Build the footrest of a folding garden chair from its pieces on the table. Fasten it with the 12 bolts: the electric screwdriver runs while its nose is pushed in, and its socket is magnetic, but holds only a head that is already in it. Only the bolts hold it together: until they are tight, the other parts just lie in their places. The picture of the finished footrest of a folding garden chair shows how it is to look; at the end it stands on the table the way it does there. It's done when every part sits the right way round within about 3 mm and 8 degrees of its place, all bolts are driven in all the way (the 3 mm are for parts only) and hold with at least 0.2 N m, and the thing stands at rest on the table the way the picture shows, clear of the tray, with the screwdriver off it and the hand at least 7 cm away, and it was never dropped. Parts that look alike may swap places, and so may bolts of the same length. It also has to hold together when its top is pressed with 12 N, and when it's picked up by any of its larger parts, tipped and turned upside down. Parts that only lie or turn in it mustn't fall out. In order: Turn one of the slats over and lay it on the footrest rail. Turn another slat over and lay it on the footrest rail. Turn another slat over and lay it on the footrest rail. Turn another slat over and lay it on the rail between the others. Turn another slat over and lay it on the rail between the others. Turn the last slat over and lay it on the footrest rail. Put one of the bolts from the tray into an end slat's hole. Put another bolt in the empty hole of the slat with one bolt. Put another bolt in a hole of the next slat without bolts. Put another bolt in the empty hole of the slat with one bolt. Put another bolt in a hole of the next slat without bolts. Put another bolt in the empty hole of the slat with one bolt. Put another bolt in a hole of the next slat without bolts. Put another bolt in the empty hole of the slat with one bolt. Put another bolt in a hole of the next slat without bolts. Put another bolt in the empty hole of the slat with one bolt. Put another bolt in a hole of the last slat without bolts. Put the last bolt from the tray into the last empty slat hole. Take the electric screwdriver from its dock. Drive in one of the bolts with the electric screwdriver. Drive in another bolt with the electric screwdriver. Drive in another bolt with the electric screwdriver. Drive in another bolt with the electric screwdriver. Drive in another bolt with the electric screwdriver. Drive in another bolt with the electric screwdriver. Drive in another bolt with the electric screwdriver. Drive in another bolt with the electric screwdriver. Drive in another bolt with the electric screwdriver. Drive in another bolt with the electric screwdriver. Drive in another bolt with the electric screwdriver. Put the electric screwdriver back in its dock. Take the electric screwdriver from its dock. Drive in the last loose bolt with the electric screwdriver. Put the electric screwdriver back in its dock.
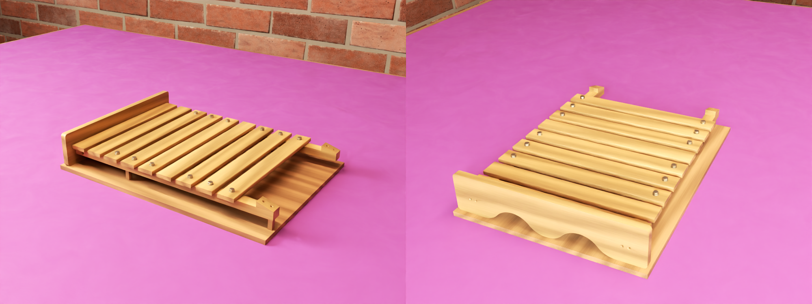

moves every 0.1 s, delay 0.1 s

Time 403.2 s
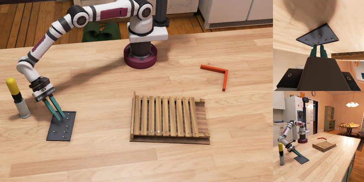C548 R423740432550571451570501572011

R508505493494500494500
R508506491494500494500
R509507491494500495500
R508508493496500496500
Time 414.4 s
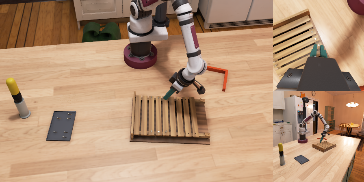C548 R531736458465591523554499584011

R502491499
hold
R500498499
hold
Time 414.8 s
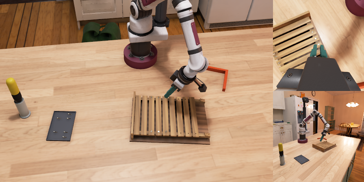C548 R532733457465591523554499584011

R500500500
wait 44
R497499500
R493498500
R487497499500499500500
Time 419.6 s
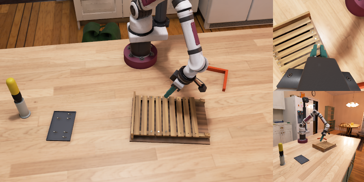C548 R531733457465591523554499584011

R480496497500499499500
R471493495499497498500
R463491495499495497500
R458491494498494496500
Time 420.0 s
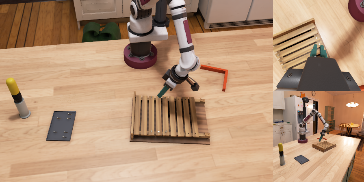C548 R522731456466591522552499585011

R454491493498493495500
R451491493498493495500
R450491492498492495500
R451493492498492495500
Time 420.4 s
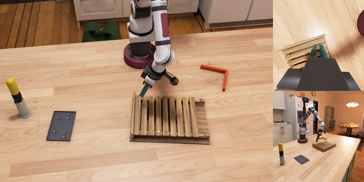C548 R503727454472595516543497590011

R451495493498492496500
R451496494498492496500
R451497494498492495500
R451498493498492495500
